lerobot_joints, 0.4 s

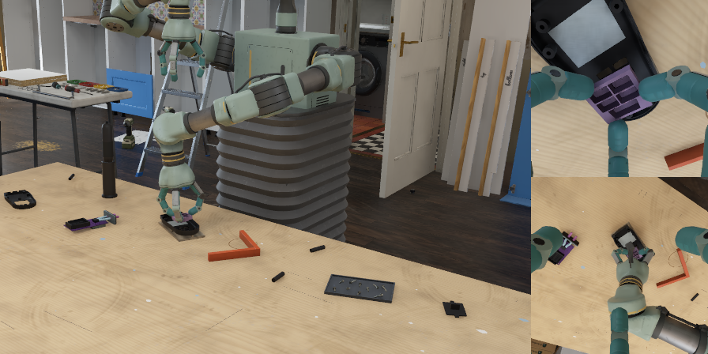R joints 111 31 -73 116 -110 134 132, 365 -119 398, 0 0 -100, 0 100 0, 99, tips 0 -58 146, 50 29 146, -50 29 146. L joints 87 6 -112 77 -113 90 -160, 500 18 45, -7 12 -99, -91 41 12, 40, tips 0 26 133, 25 -16 133, -25 -16 133. Torso joints 355. Base. Camera 1773 1220 689, -77 -57 -29, -60 80 3
{"right_j1.pos": 111.2, "right_j2.pos": 31.3, "right_j3.pos": -72.6, "right_j4.pos": 116.1, "right_j5.pos": -110.2, "right_j6.pos": 134.4, "right_j7.pos": 132.1, "right_grip.pos": 70, "right_thumb_x.pos": 0.0, "right_thumb_y.pos": -58.1, "right_thumb_z.pos": 146.4, "right_index_x.pos": 49.8, "right_index_y.pos": 28.8, "right_index_z.pos": 146.4, "right_middle_x.pos": -49.8, "right_middle_y.pos": 28.8, "right_middle_z.pos": 146.4, "left_j1.pos": 86.5, "left_j2.pos": 5.8, "left_j3.pos": -111.8, "left_j4.pos": 77.4, "left_j5.pos": -113.3, "left_j6.pos": 90.1, "left_j7.pos": -159.7, "left_grip.pos": 28, "left_thumb_x.pos": 0.0, "left_thumb_y.pos": 25.5, "left_thumb_z.pos": 132.8, "left_index_x.pos": 25.4, "left_index_y.pos": -15.8, "left_index_z.pos": 132.9, "left_middle_x.pos": -24.6, "left_middle_y.pos": -15.7, "left_middle_z.pos": 133.2, "t1.pos": 355.3, "forward.pos": 0.0, "left.pos": 0.0, "turn_left.pos": 0.0}

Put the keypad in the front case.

{"right_j1.pos": 111.2, "right_j2.pos": 31.3, "right_j3.pos": -72.5, "right_j4.pos": 116.1, "right_j5.pos": -110.2, "right_j6.pos": 134.4, "right_j7.pos": 132.1, "right_grip.pos": 70, "right_thumb_x.pos": 0.0, "right_thumb_y.pos": -58.2, "right_thumb_z.pos": 146.2, "right_index_x.pos": 50.2, "right_index_y.pos": 28.9, "right_index_z.pos": 146.3, "right_middle_x.pos": -50.2, "right_middle_y.pos": 28.9, "right_middle_z.pos": 146.3, "left_j1.pos": 85.0, "left_j2.pos": 5.6, "left_j3.pos": -112.4, "left_j4.pos": 76.6, "left_j5.pos": -113.9, "left_j6.pos": 89.0, "left_j7.pos": -159.2, "left_grip.pos": 18, "left_thumb_x.pos": 0.0, "left_thumb_y.pos": 22.7, "left_thumb_z.pos": 131.6, "left_index_x.pos": 16.2, "left_index_y.pos": -12.6, "left_index_z.pos": 128.3, "left_middle_x.pos": -15.8, "left_middle_y.pos": -13.4, "left_middle_z.pos": 129.2, "t1.pos": 355.3, "forward.pos": 0.0, "left.pos": 0.1, "turn_left.pos": 0.0}
